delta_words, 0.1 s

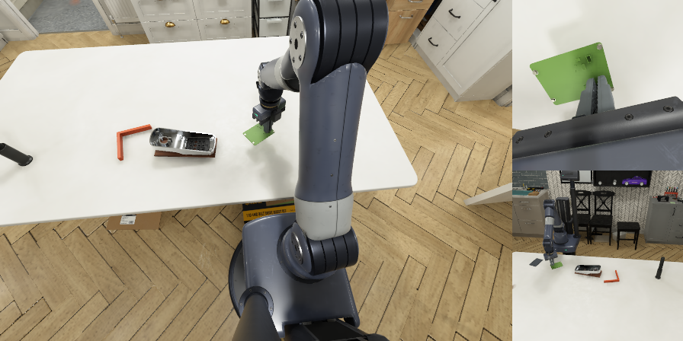R 44 605 499, 0 100 -3, 77 2 63, 5. Base. Camera 676, 0 88 47, 100 0 0

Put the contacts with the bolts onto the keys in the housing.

R left 42 up 4 near 9 cw 7 close 1 B500500500
